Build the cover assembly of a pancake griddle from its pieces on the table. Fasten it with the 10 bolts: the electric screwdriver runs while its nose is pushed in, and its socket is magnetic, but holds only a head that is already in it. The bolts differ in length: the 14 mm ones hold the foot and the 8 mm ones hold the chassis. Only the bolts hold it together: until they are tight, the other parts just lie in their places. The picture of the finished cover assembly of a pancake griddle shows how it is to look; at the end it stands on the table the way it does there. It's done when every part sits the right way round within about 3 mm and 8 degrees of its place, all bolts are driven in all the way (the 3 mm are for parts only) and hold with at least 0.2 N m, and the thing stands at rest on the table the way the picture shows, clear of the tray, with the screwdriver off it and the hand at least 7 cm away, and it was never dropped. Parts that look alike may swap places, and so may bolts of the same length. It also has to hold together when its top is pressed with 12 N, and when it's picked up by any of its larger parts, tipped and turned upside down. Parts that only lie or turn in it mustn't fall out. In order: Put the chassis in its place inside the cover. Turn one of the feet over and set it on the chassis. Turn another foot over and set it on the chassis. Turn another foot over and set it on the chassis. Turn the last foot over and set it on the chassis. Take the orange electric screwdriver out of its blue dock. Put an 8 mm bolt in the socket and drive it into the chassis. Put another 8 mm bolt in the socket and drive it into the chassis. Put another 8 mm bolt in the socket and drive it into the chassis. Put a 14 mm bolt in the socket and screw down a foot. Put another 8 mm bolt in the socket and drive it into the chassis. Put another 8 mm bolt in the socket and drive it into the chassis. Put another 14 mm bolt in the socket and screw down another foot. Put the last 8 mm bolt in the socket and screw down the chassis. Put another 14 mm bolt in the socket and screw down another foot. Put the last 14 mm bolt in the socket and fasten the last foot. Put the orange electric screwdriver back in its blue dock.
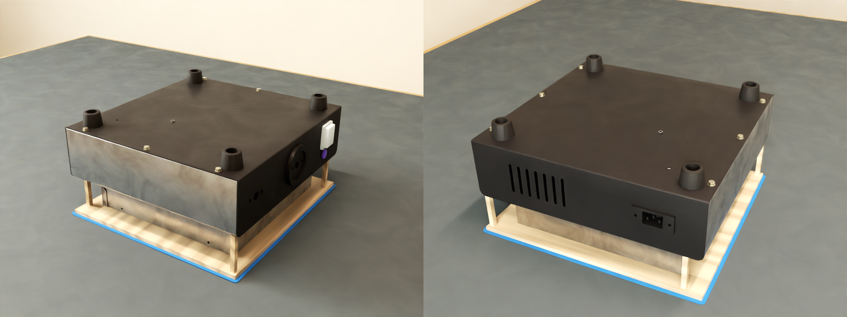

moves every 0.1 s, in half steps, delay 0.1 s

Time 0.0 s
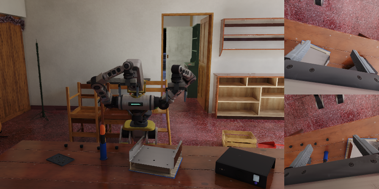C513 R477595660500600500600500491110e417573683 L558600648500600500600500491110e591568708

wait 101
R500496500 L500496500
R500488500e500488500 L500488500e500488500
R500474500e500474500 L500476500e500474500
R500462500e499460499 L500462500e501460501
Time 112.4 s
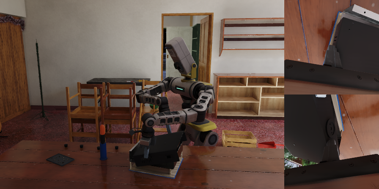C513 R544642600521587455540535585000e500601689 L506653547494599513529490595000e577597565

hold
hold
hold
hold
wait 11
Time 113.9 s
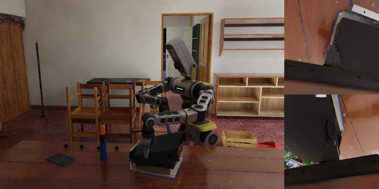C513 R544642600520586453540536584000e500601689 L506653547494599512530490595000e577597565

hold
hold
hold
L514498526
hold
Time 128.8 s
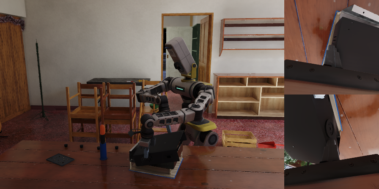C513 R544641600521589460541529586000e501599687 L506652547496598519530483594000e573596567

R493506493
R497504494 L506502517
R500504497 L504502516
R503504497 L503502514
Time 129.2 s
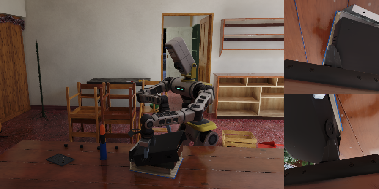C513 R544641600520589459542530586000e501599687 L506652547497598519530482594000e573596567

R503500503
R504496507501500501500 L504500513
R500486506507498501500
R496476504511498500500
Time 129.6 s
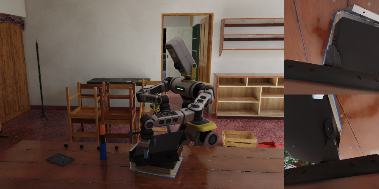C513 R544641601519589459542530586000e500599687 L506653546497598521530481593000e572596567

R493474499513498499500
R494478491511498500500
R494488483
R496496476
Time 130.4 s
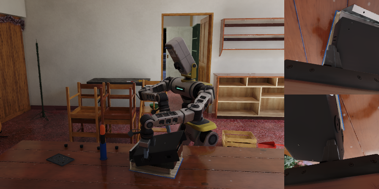C513 R542637595520593468541522589000e505594680 L506653546497598521530481593000e572596567

R500510500
R500510500
R500512500
R500514500
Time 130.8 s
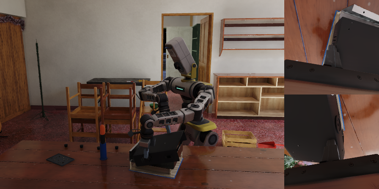C513 R542637595520593468541522589000e506594680 L506653546497598520530481594000e572596567

hold
hold
hold
hold
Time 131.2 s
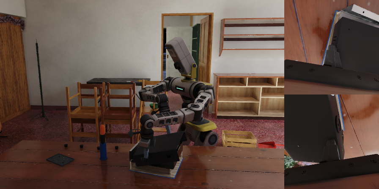C513 R542639595520593468541522589000e506595680 L506653547498598521530480593000e572596567

hold
hold
hold
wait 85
R500500506497500500500
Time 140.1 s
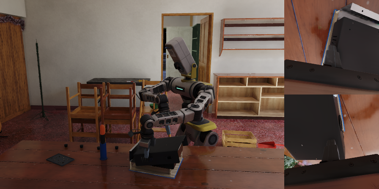C513 R542639595519593468541522589000e506595680 L506653547498598522531480593000e572596567

R503500511494502503500
R504502521489504506500
R507504527486504506500
R510504530486504506500
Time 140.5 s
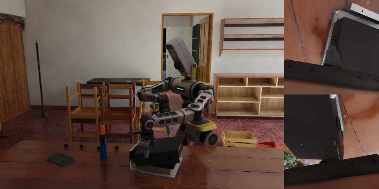C513 R542640598516591462542529586000e503596683 L506653547498598522531480593000e572596567

R513502527486504506500
R511502523486504506500
R508506520489504506500
R508514511493502504500
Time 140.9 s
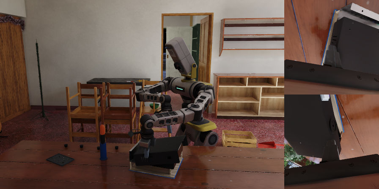C513 R544640603511587452543539581000e499598689 L506653547498598522531480593000e572596567

R510522504
R508528500
R506530497
R503522494
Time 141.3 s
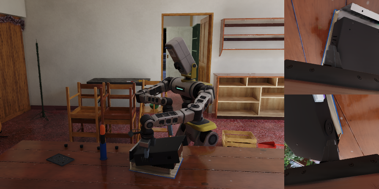C513 R546645604510586450543541580000e499601690 L506653547498598522531480593000e572596567

R500516492
R497506489
R497500489
R496498490 L501500507
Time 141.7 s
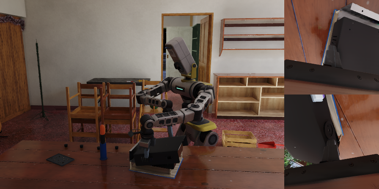C513 R546648602510586451543541580000e500603689 L506653547498598522531480593000e572596567

R494498491 L501500510
R493496490497502500500e499492496
R489496489 L503500511
R486494489 L504500513
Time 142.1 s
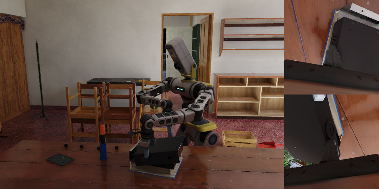C513 R546648601510587451543541581000e500602688 L506653548498598521530481593000e573597567

R485494487 L504500516
R483494486 L506500517
R483494486
L507500516
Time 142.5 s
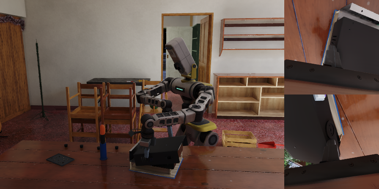C513 R546648601512587452542539582000e500601688 L506653548497598520530482594000e574597566

hold
hold
hold
hold
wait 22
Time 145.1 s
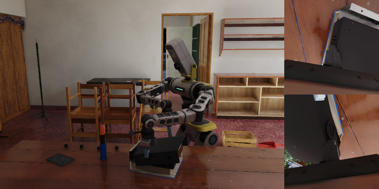C513 R546648601512587452542539582000e500601688 L506653548496598520530482594000e574597566

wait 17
R482494487 L506500517
R482494487496504504500
R480492486 L504500518
R480490486
R480488486 L503498520
L504494521
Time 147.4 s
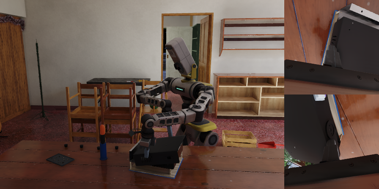C513 R545647601512587453542538582000e500601688 L506653548496598519530482594000e574597566

R480488486 L504492521
R480486486 L503492520
R479484487 L503492520
R479486487 L504490521
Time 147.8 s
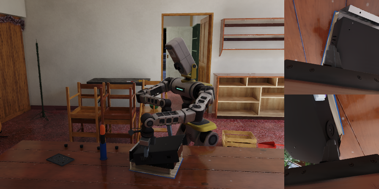C513 R545646601512587453542538582000e500600688 L506652548496598519530483594000e574597566

R480488486 L504490521
R482490487
hold
R482492487 L506498520
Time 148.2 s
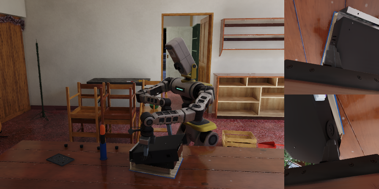C513 R545645601512587453542538582000e500600688 L505650548497598519530483594000e574596566

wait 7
L506498520
hold
R482492487 L506496520
R480490486 L504494521
R480486486 L503490520
R479482487 L504488518
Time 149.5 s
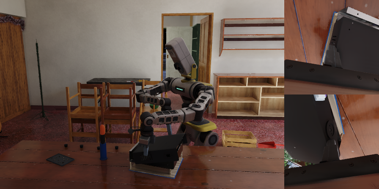C513 R544645601512587453542538582000e500600688 L505650548497598519530483594000e574596566

R479480487 L504488518
R479482487 L504488518
R479486487 L504490518
R477488489 L504492518
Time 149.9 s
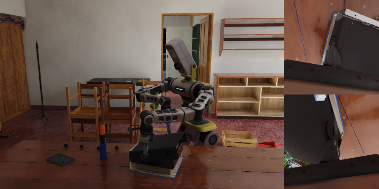C513 R544642601512587453542538582000e499598688 L505648548496598519530483594000e573595566

L504494518
hold
hold
hold
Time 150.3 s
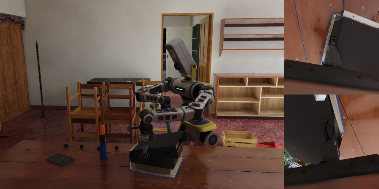C513 R544641602512587453542538582000e499598689 L504647549496598520530482594000e573594567

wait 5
R480492486 L507498516
R479490487 L506494517
R477486486 L506490517
R477482486 L504486518
R477480486 L504484518
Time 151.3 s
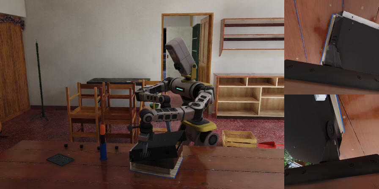C513 R544640602512587453542538582000e499598689 L504646549496598520530482594000e573594567

R477480486 L504482518
R476482487 L503484517
R479484487 L501488518
R479488487 L504492518
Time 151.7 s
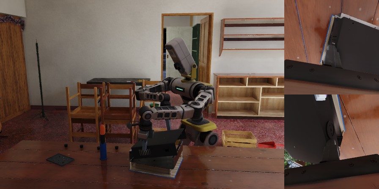C513 R543637602512587453542538582000e498596689 L503642549496598520530482594000e572593567

hold
hold
R480494486
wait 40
L507496516
R482492487496506507500 L508494517508502497500
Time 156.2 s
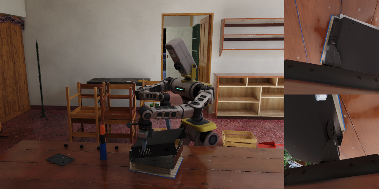C513 R543636602512587453542538582000e498596689 L503642549496598520530482594000e572592567

R483490486497506508500 L508488517508504500500
R483486486497506511500 L507484516508504503500
R480484486497504514500 L506482517511504506500
R480484486499504516500 L507480518513502507500
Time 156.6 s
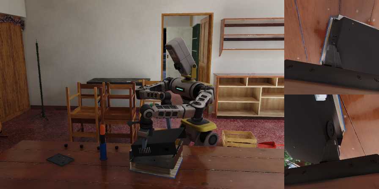C513 R543635602509589454541539583000e499594687 L503640550492597521531482593000e573592566

R480484489500506517500 L508480517513502507500
R480484489498506518500 L506480517511504509500
R477484489498504518500 L504482518511504509500
R479486490500504517500 L506484520510504507500
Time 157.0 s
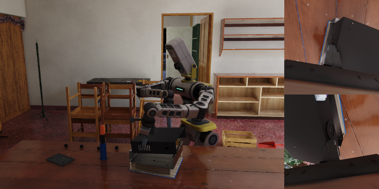C513 R543633602501591458537539584000e501590684 L503636550483595525533481593000e578592564

R476488490499504516500 L506486520511504506500
R475488491497504514500 L501488521510504504500
R473488490496506513500 L498490521510504501500
R475490491496506510500 L501492521508504500500
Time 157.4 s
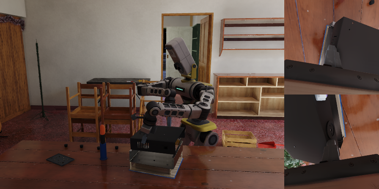C513 R542631603494592460534539586000e502586683 L502633551477593527534481592000e581593563

R475494491496504510500 L503494520508504500500
R473494490 L501496518
R475496489 L501498518
R476496490 L501498518506506497500
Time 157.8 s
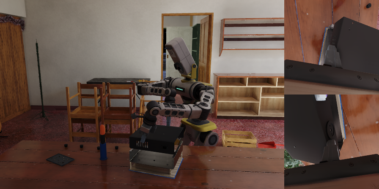C513 R541631604492592461533539586000e502585683 L500632551474592529534481592000e581593563

R477496489494504506500
hold
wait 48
R482496487 L507502516507504496500
R482500487494504506500 L507506516
